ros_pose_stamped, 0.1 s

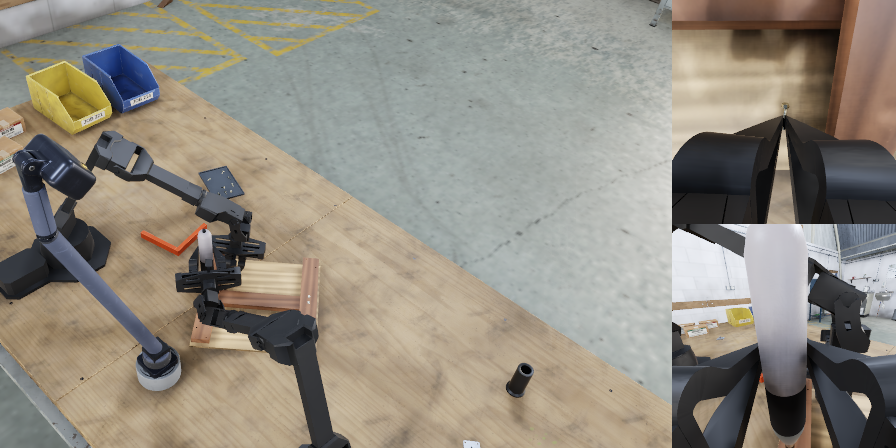R 225 89 189, 59 81 0, 81 -59 2, 32. L 336 104 18, 0 0 -100, -60 80 0, 2. Camera -453 -778 1339, 59 43 -69, 66 -74 10
right_pose: {position: {x: 0.2247, y: 0.0890, z: 0.1886}, orientation: {x: -0.627, y: -0.328, z: -0.633, w: 0.314}}
right_gripper: {position: 0.0320}
left_pose: {position: {x: 0.3359, y: 0.1038, z: 0.0177}, orientation: {x: 0.316, y: -0.949, z: -0.001, w: 0.002}}
left_gripper: {position: 0.0018}

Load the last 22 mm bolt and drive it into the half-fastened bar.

right_pose: {position: {x: 0.2255, y: 0.0885, z: 0.1887}, orientation: {x: -0.629, y: -0.326, z: -0.632, w: 0.314}}
right_gripper: {position: 0.0220}
left_pose: {position: {x: 0.3359, y: 0.1038, z: 0.0178}, orientation: {x: 0.316, y: -0.949, z: -0.001, w: 0.002}}
left_gripper: {position: 0.0000}
